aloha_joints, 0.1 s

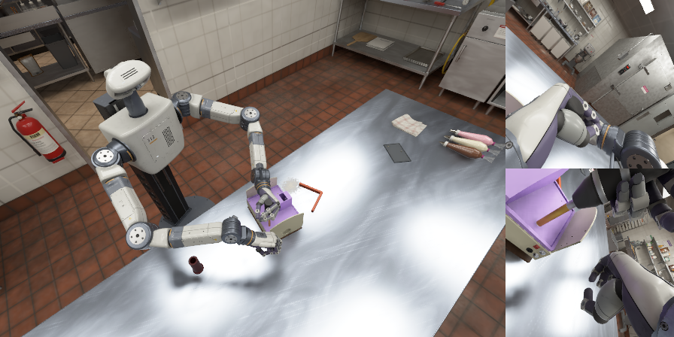R joints 66 26 -65 66 55 -43 -20, 767 -125 114, 42 -16 -89, 60 79 14, 4, tips 18 33 107, 18 61 108, 6 44 74, -10 40 65, -22 39 60. L joints 77 25 -96 77 -78 -16 -112, 697 -74 254, 8 -100 0, -100 -8 -3, 0, tips 18 -29 123, 22 -41 122, 5 -41 122, -10 -39 74, -22 -37 73. Torso joints 650. Base. Camera 957 -465 1075, -39 54 -75, 85 52 -7
[1.342, 0.434, -1.678, 1.346, -1.358, -0.284, -1.962, 0.00, 0.018, -0.029, 0.123, 0.022, -0.041, 0.122, 0.005, -0.041, 0.122, -0.010, -0.039, 0.074, -0.022, -0.037, 0.073, 1.153, 0.447, -1.137, 1.160, 0.952, -0.753, -0.350, 0.04, 0.018, 0.033, 0.107, 0.018, 0.061, 0.108, 0.006, 0.044, 0.074, -0.010, 0.040, 0.065, -0.022, 0.039, 0.060, 0.650, 0.000, 0.000, 0.000]

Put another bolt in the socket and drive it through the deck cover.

[1.356, 0.439, -1.671, 1.357, -1.336, -0.277, -1.978, 0.00, 0.018, -0.032, 0.123, 0.020, -0.037, 0.121, 0.005, -0.041, 0.122, -0.010, -0.040, 0.066, -0.022, -0.039, 0.060, 1.153, 0.447, -1.137, 1.161, 0.951, -0.753, -0.349, 0.05, 0.018, 0.033, 0.107, 0.018, 0.061, 0.108, 0.006, 0.044, 0.074, -0.010, 0.040, 0.065, -0.021, 0.039, 0.059, 0.650, 0.000, 0.000, 0.000]
